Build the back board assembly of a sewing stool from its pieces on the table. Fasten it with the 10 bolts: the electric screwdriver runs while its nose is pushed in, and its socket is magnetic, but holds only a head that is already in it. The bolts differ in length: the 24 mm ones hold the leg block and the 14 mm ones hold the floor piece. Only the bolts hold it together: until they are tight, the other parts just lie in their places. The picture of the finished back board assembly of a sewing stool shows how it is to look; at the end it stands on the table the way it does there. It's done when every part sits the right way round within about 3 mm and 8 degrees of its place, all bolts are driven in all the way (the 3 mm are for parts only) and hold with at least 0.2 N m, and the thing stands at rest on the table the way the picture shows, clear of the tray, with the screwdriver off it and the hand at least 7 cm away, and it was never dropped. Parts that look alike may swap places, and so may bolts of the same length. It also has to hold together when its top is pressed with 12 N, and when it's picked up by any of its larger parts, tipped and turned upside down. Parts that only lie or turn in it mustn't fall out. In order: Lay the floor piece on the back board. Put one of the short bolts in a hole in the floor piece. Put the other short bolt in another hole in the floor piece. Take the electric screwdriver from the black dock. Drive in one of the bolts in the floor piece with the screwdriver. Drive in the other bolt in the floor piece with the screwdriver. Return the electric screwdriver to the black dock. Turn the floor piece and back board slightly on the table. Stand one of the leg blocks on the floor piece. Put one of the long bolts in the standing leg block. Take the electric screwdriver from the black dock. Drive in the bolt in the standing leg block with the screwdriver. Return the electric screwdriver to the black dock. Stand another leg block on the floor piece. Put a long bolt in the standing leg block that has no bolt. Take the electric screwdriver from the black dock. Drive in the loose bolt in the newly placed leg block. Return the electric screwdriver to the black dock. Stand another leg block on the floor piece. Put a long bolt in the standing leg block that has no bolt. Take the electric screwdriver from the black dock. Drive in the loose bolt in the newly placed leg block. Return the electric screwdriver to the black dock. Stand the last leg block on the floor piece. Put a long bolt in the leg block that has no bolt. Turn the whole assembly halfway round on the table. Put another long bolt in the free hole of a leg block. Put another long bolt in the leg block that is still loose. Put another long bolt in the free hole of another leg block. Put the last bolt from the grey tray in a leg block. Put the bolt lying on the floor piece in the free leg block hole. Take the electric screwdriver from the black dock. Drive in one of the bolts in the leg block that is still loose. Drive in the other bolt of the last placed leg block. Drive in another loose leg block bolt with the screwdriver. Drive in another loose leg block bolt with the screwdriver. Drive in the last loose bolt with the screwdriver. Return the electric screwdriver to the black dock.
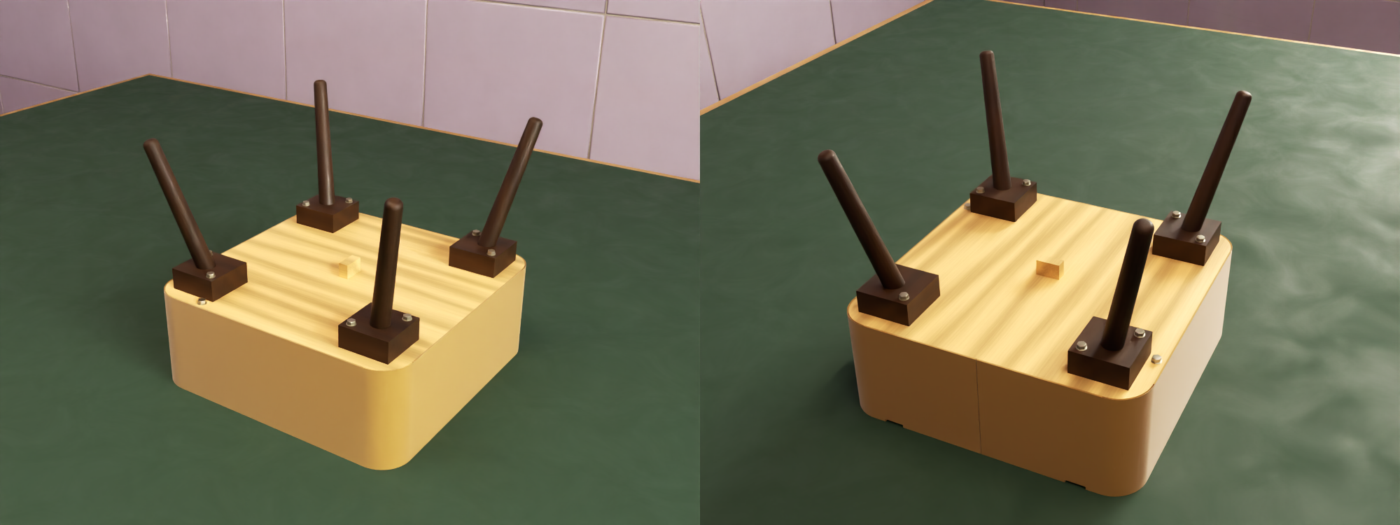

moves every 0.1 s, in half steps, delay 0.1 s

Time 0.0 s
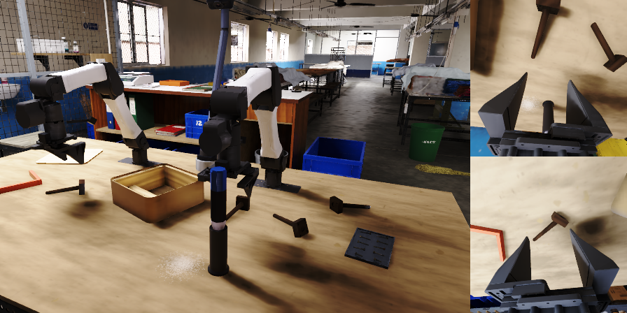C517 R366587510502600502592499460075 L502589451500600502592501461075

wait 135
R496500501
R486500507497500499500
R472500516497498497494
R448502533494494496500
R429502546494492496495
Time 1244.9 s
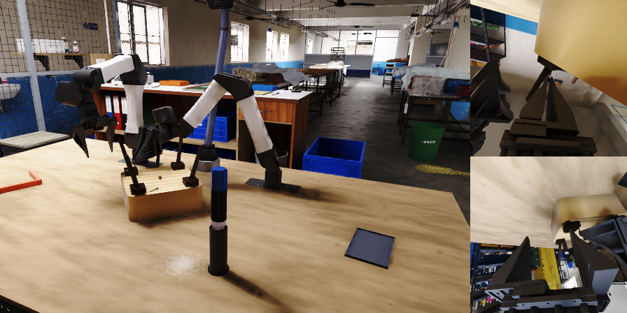C517 R390579509541578453578496562074 L418582505454510412589506454006

hold
hold
hold
hold
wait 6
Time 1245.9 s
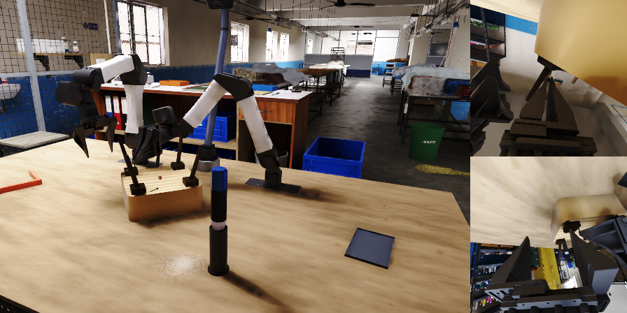C517 R390579509541578453578496562074 L418582505454510412589506454006

hold
hold
L505518502
L505522502
L505524502
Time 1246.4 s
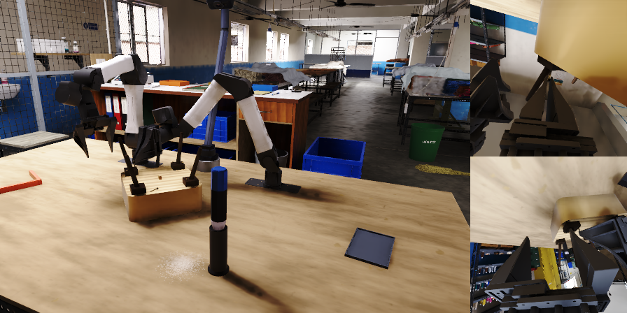C517 R390579509541578453578496562074 L418583505454510412589506454006

L505524502
L504522501499498496500
L504520501
L504518501
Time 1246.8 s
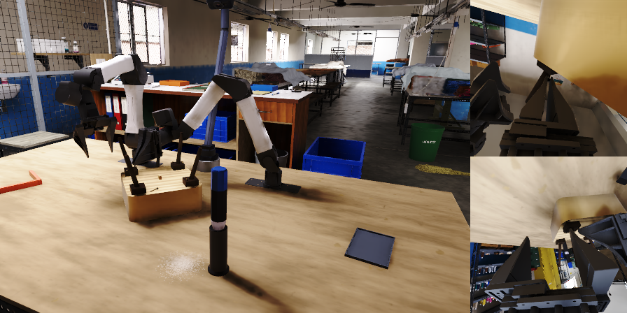C517 R390579509541578453578496562074 L418585505454510412589506454006

hold
hold
L504512501498498501515
L504510501498498501505
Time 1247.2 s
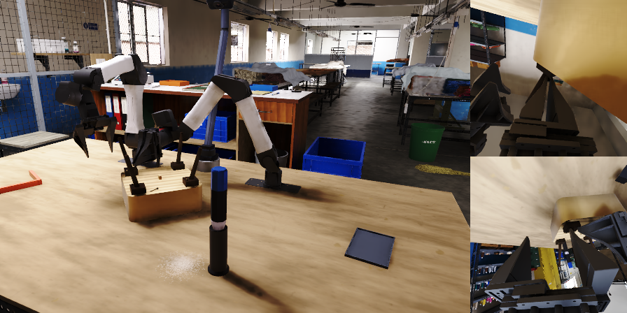C517 R390579509541578453578496562074 L418585505454510412589506454006

hold
L503510501
hold
hold
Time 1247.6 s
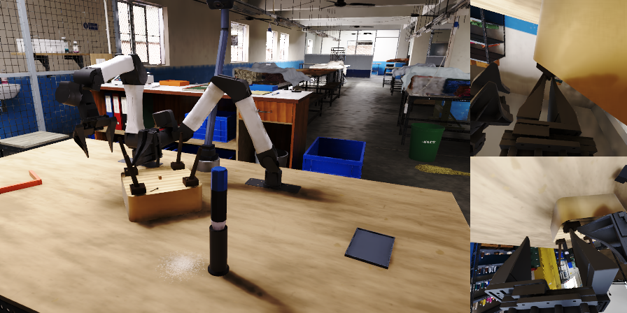C517 R390579509541578453578496562074 L418585505454510412589507455011

hold
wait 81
L503506501
L502498506499500498500
L504490511500500500500
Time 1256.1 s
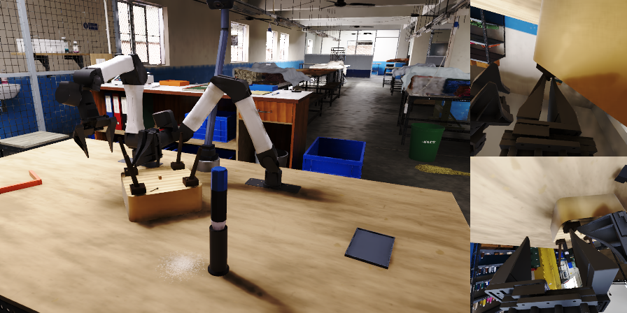C517 R390579509541578453578496562074 L418586505454510412589507455011

L505480515499500503500
L505470520
L505454521
L509440525501498504504
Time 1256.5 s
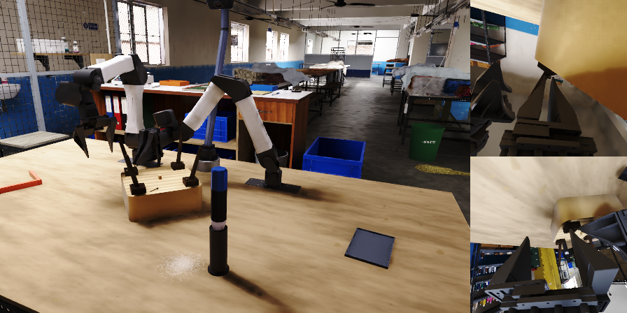C517 R390579509541578453578496562074 L418584507454510412589506454011

L505420526
L503406527502500506500
L506392528501500504500
L513382530503500501500
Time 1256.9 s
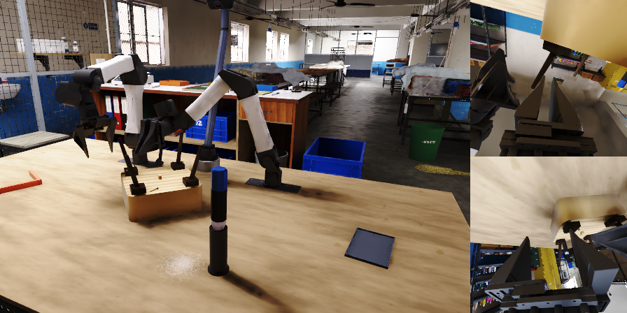C517 R390579509541578453578496562074 L419575511454510412589505454015

L522378526
L533378522501500504504
L543380514501500502500
L548382509501500502497
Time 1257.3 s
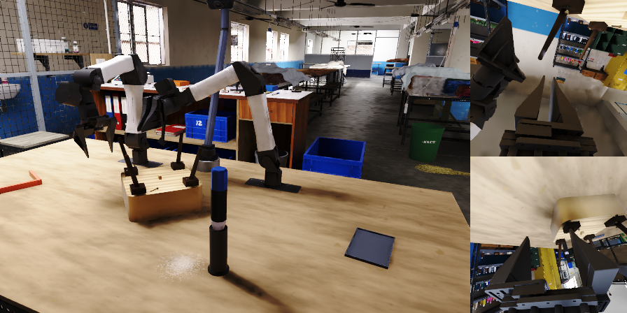C517 R390579509541578453578496562074 L422556516453512413588504453019

L547396496503500501500
L545418482505502496500
L537444468508504487500
L528466452512508479500
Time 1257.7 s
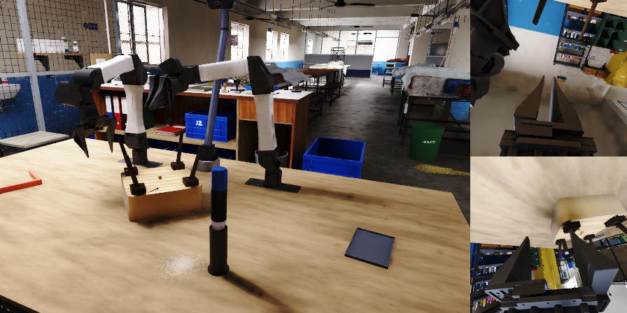C517 R390579509541578453578496562074 L430539515452515414587500452016

L519486434515510476500
L516496426519512474500
L520502425522514471500
L526504425523516470500
